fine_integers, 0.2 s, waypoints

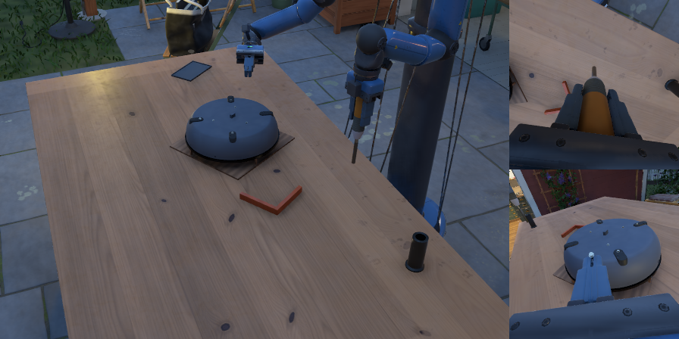R 414 -309 920, 56 80 -21, 82 -57 0, 2. L 398 259 1022, 5 1 -100, -3 100 1, 34. Base. Camera 1343 1298 1855, -41 -70 -59, -86 51 -1
41393,-30878,91987,-18407,-9576,-14897,183,39833,25859,102176,-486,30941,99,3383,0,0,0

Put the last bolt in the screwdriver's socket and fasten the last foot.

41390,-30890,91979,-18405,-9578,-14891,0,39834,25838,102282,-487,30938,102,2209,-3,-9,-1
